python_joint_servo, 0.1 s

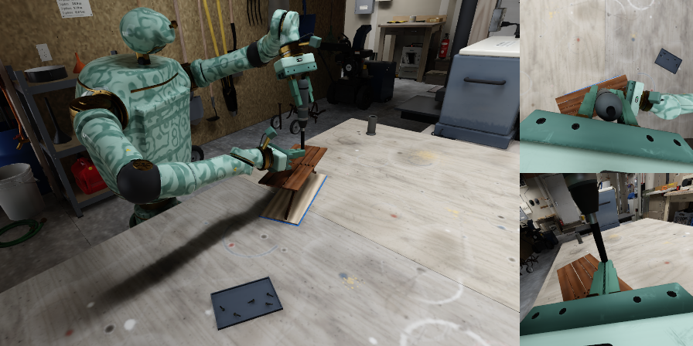R joints 87 37 -97 105 -14 -22 -77, 606 6 188, 63 76 -17, 77 -64 1, 1. L joints 116 13 -76 71 122 -106 54, 617 10 353, 32 -26 -91, -64 -77 0, 31. Torso joints 243. Base. Camera 782 -847 601, -30 82 -48, 95 31 -6
right.servo_j([1.524, 0.644, -1.686, 1.825, -0.243, -0.391, -1.339])
right.gripper.move(0.001)
left.servo_j([2.017, 0.225, -1.322, 1.240, 2.133, -1.857, 0.940])
left.gripper.move(0.031)
torso.move(0.243)
base.move(0.000, 0.000, 0.000)

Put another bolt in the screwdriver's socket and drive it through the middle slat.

right.servo_j([1.518, 0.646, -1.678, 1.827, -0.250, -0.391, -1.338])
right.gripper.move(0.000)
left.servo_j([2.015, 0.223, -1.324, 1.237, 2.135, -1.858, 0.940])
left.gripper.move(0.000)
